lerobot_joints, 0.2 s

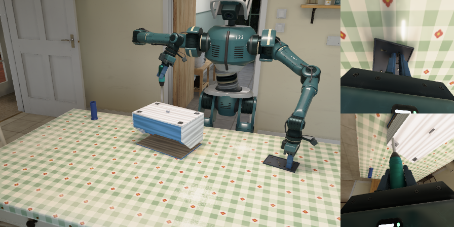R joints 105 71 -95 139 -103 105 -63, 352 -317 343, 27 -35 -90, 80 61 0, 34. L joints 64 45 -98 59 -93 59 92, 510 381 15, 0 0 -100, 97 -24 0, 10. Torso joints 470. Base. Camera 1869 270 757, -88 -31 -36, -33 94 0
{"right_j1.pos": 104.9, "right_j2.pos": 70.6, "right_j3.pos": -95.1, "right_j4.pos": 138.9, "right_j5.pos": -102.9, "right_j6.pos": 105.4, "right_j7.pos": -62.7, "right_grip.pos": 31, "left_j1.pos": 64.2, "left_j2.pos": 44.6, "left_j3.pos": -97.7, "left_j4.pos": 58.5, "left_j5.pos": -92.9, "left_j6.pos": 58.6, "left_j7.pos": 91.9, "left_grip.pos": 9, "t1.pos": 470.0, "forward.pos": 0.0, "left.pos": 0.0, "turn_left.pos": 0.0}

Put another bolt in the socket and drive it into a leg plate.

{"right_j1.pos": 104.5, "right_j2.pos": 70.8, "right_j3.pos": -95.4, "right_j4.pos": 138.9, "right_j5.pos": -103.4, "right_j6.pos": 104.8, "right_j7.pos": -62.8, "right_grip.pos": 1, "left_j1.pos": 64.1, "left_j2.pos": 44.6, "left_j3.pos": -97.7, "left_j4.pos": 58.3, "left_j5.pos": -92.8, "left_j6.pos": 58.6, "left_j7.pos": 91.8, "left_grip.pos": 6, "t1.pos": 469.6, "forward.pos": 0.0, "left.pos": -0.1, "turn_left.pos": 0.0}
